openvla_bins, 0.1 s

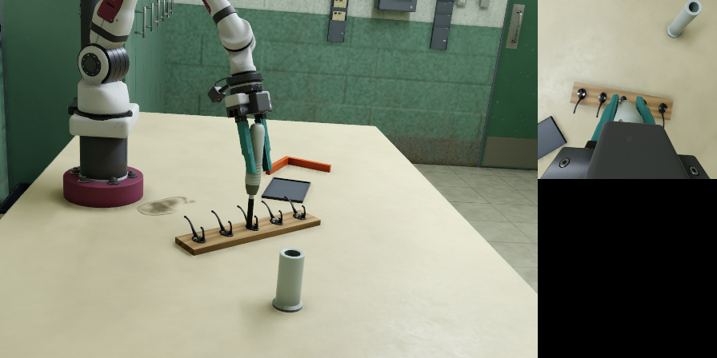R -19 -24 1207, 16 99 5, -72 15 -68, 30. Camera 1252, 8 -95 -31

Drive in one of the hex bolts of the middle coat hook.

126 127 126 131 129 125 0
